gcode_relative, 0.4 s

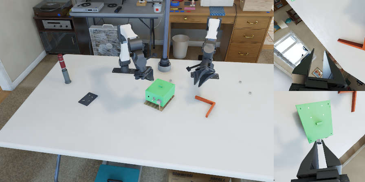R 382 -49 180, 11 35 -93, 39 85 36, 17. L 380 220 161, 85 -13 -51, -23 77 -59, 32. Camera 1448 96 979, -75 -17 -64, -18 98 -5

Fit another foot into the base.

T1 G91 G1 X5.1 Y-14.6 Z-24.3 A-18.6 B-15.9 C4.2 S16.1
T2 G91 G1 X-3.8 Y90.2 Z-19.5 A6.7 B8.9 C9.9 S31.9
